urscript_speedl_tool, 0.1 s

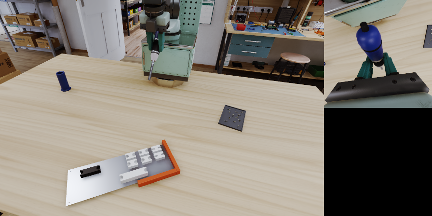R -16 218 673, 6 98 20, 95 0 -30, 32. Camera 1247, 2 61 79, 100 -3 0

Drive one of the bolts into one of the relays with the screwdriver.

speedl(in_tool([0.038, 0.215, 0.071, -0.04, -0.26, 0.27]), a=5)
rq_move(254)
